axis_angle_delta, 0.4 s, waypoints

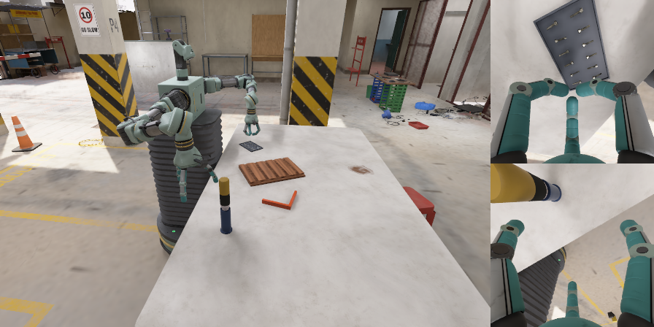R 288 -689 207, 7 3 -100, -90 -44 -7, 142, tips 0 -82 146, 71 41 147, -70 41 146. L 394 173 68, 0 0 -100, -64 -77 0, 13, tips 0 15 132, 12 -7 132, -13 -7 133. Base. Camera 585 -1430 702, -13 88 -47, 99 14 0

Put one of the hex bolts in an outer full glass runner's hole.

right position: 0.0 0.0 0.0; thumb: 0.0 -0.1 0.1; index: 0.0 0.0 0.0; middle: 0.0 0.0 0.0
left position: -0.5 0.8 -4.5; rotation: 0.01 -0.01 1.00 18.3; gripper: 1.3; thumb: 0.0 0.0 0.1; index: 0.0 0.0 0.0; middle: 0.0 0.0 0.0
base: 0.0 0.0 0.0
